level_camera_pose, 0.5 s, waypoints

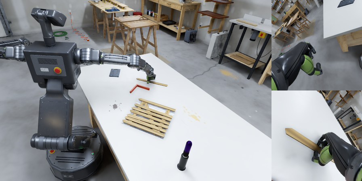R 164 947 1440, 0 100 1, 35 0 94, 12, tips 17 28 106, 18 66 107, 6 45 63, -10 43 56, -22 42 51. L -804 769 1478, 0 100 0, -59 0 -81, 25, tips 17 -19 106, 17 -75 108, 6 -44 75, -10 -40 66, -21 -39 60. Base. Camera 942, 2 59 81, 100 -4 0
R541737610500600501535500594012t500500500i500500500m500500500r500500500l500500500 L299692619500600500441500419025t500500500i500500500m500500500r500500500l500500500 B500500500

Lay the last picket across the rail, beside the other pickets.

R538730611500600500532500595000t500506498i500495498 L299692620500600500441500419025m500500501
